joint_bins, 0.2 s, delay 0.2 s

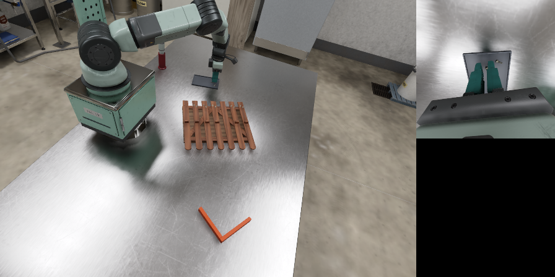R joints -44 75 39 74 -52 49 -106, 245 499 30, 0 0 -100, 37 -93 0, 12. Camera 527 -560 773, -16 64 -75, 92 37 12

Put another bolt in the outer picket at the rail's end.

127 130 127 127 127 127 128 33
